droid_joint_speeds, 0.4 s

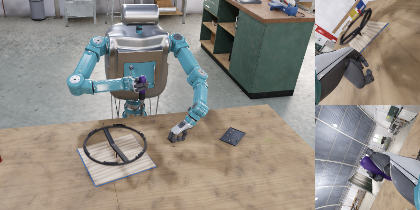R joints 74 33 -79 119 141 66 16, 577 -27 368, 52 75 40, 82 -57 -1, 0, tips 65 96 78, 21 30 78, 5 27 64. L joints 78 14 -65 39 96 -66 -66, 641 104 38, 1 -1 -100, -19 98 -1, 3, tips 17 -34 107, 18 -61 108, 7 -43 75. Torso joints 237. Base. Camera 1921 -369 1093, -82 23 -52, 24 97 5

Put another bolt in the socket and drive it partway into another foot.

[0.00, 0.00, 0.00, 0.00, 0.00, 0.00, 0.00, 1.00, 0.000, 0.000, 0.000, 0.000, 0.000, 0.000, 0.000, 0.000, 0.000, -0.17, 0.04, -0.01, 0.15, -0.06, 0.13, 0.04, 0.96, 0.000, 0.000, 0.000, 0.000, 0.000, 0.000, 0.000, 0.000, 0.000, 0.000, 0.000, 0.000, 0.000]
